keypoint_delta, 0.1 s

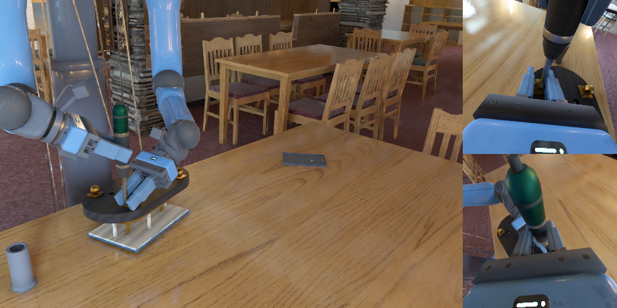R -213 329 794, 75 51 42, 46 5 -89, 29. L -210 443 795, -48 41 -78, -85 -1 52, 24. Base. Camera 573, 1 38 92, 100 -3 0

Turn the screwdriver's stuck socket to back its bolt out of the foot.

R500492502513504474486501525 L497504503525501485484500511 B500500500
